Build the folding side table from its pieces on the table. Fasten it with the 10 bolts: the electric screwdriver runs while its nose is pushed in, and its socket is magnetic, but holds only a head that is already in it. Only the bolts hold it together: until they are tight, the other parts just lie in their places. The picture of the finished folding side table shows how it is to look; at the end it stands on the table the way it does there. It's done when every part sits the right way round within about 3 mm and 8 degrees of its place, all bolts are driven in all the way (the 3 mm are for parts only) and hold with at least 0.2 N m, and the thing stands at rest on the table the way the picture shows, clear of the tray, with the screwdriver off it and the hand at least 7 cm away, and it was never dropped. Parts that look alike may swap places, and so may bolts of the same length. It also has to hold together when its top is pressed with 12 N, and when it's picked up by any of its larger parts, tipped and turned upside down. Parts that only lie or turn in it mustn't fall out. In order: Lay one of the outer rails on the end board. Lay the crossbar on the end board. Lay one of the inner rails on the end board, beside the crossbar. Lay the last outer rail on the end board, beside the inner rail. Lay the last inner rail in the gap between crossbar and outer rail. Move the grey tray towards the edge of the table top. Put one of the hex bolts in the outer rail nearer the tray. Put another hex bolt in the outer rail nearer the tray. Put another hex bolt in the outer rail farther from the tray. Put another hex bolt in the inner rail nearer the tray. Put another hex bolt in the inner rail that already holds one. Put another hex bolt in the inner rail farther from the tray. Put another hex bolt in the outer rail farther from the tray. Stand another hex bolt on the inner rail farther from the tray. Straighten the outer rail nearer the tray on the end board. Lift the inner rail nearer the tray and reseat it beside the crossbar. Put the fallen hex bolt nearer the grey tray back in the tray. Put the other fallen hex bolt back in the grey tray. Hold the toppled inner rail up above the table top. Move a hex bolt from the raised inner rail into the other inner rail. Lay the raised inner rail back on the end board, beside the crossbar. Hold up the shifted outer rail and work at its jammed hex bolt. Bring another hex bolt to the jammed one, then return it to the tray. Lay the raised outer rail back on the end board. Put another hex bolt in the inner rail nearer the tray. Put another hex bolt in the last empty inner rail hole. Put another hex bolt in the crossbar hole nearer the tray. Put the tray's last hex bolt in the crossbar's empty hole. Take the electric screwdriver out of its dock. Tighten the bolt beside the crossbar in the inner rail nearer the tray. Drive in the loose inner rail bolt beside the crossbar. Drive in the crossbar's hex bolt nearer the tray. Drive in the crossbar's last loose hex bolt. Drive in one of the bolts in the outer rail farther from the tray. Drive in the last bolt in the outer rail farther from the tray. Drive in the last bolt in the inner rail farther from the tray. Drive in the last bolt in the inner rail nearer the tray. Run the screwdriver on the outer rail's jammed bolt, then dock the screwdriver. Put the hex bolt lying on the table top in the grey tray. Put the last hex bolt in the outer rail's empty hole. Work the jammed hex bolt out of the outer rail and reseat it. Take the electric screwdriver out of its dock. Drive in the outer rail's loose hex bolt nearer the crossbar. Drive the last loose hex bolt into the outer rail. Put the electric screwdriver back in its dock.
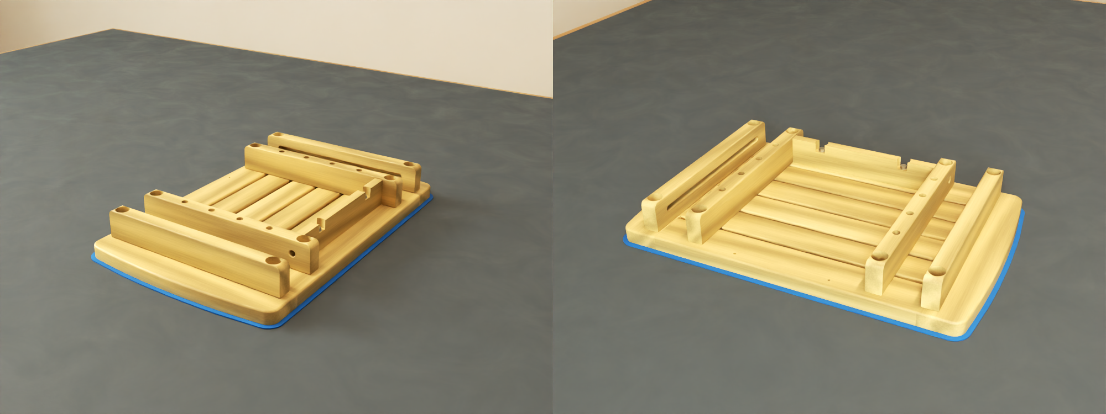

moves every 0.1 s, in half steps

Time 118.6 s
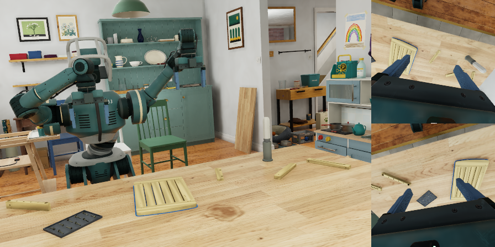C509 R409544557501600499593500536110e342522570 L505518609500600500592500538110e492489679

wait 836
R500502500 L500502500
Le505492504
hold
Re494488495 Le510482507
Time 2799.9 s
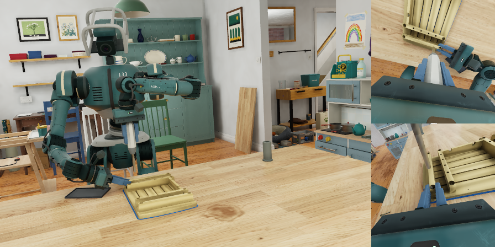C509 R439602556585543531533502406013e352570602 L445562557498600507409501458030e505518599

hold
hold
hold
hold
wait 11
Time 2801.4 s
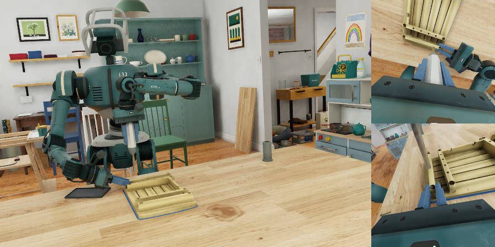C509 R439602556585543531533502406013e352570602 L445562557498600507409501458030e505518599

hold
hold
hold
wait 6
R500498500500500500515
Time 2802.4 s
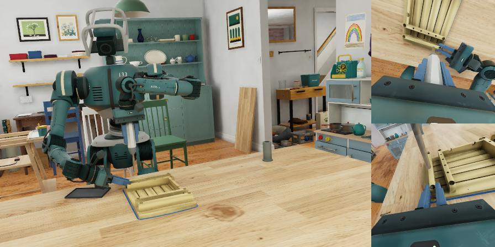C509 R439602556585543531533502406013e352570602 L445562557498600507409501458030e505518599

R500500500500500500511
R500500500
hold
hold
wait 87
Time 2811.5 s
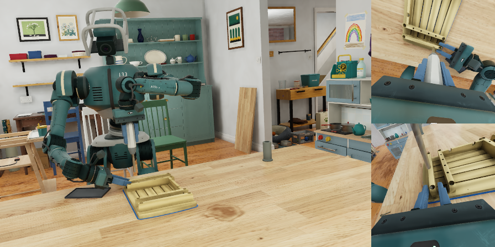C509 R439602556585543531533502406024e352570602 L445562557498600507409501458030e505518599

R492496497
R479490491
R460478487
R440466487
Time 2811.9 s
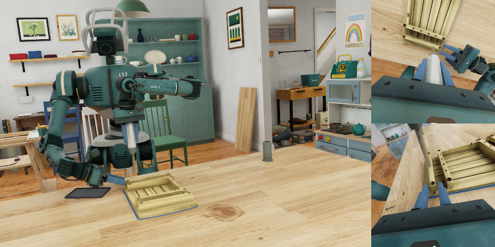C509 R433599554585543531533502406024e349569601 L445562557498600507409501458030e505518599

R428452493499500502500
R425438503498502503500
R432428514498502506500
R437426523496504509500
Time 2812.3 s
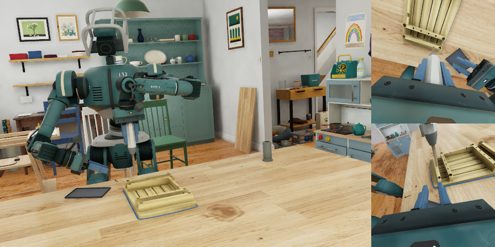C509 R417585555584547528531501405024e335568603 L445562557498600507409501458030e505519599

R439426527494504511500
R439426527494504511500
R438426526493504512500
R438426528493506512500
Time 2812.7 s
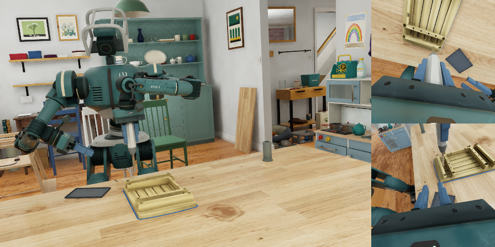C509 R404569560580556521527498404024e321564606 L445562557498600507409501458030e505519599

R436424532493506512500
R439426531493504512500
R441424531493504512500
R443422532493504512500
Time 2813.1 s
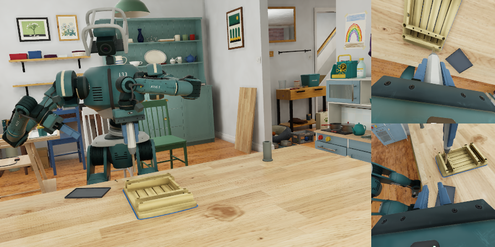C509 R392555566576563515523496403024e308556608 L445562557498600507409501458030e505519599

R443424532493506512500
R447432530494504511500
R456444525496504509500
R469460517497502508500
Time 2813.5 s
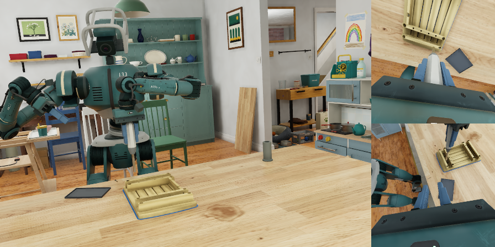C509 R380539573570571508519492402024e299547609 L445562557498600507409501458030e505519599

R483474509
R492490504
R497498500500500500500
hold
hold
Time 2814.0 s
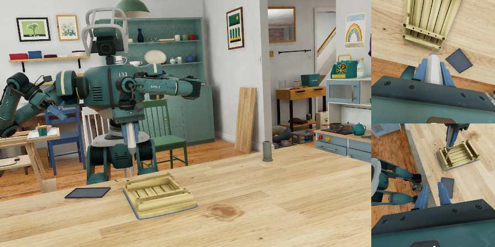C509 R379537574569571508520492402024e298545609 L445562557498600507409501458030e505518599

hold
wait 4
L500492500
L500484500
L500478500
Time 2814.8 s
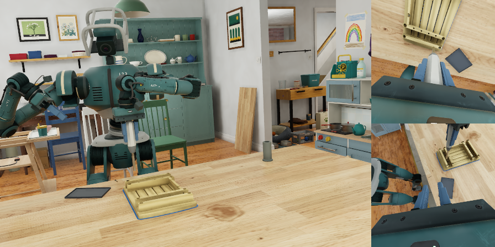C509 R379537574569571508520492402024e298545609 L445560557498600507409501458030e505518599

L499480502
L499478502
L500474500
L506468499500498500500
